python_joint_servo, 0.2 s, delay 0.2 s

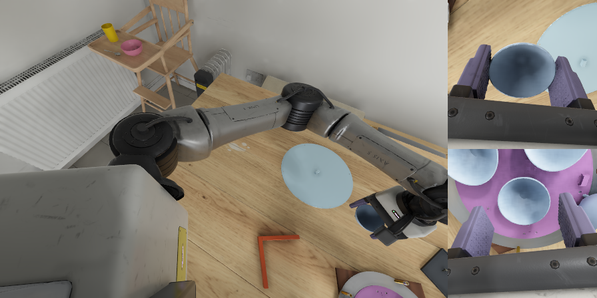R joints 71 33 -79 92 65 -91 89, 579 -165 86, 15 -8 -99, -52 -85 0, 76. L joints 78 26 -76 89 -91 101 78, 539 100 168, -17 -3 -98, -26 97 1, 66. Torso joints 503. Base. Camera 165 66 636, 4 49 -87, 100 -8 0
right.servo_j([1.242, 0.572, -1.383, 1.614, 1.126, -1.581, 1.562])
right.gripper.move(0.076)
left.servo_j([1.359, 0.455, -1.319, 1.553, -1.597, 1.771, 1.353])
left.gripper.move(0.066)
torso.move(0.503)
base.move(0.000, 0.000, 0.000)

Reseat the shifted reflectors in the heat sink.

right.servo_j([1.243, 0.575, -1.386, 1.617, 1.126, -1.576, 1.530])
left.gripper.move(0.055)
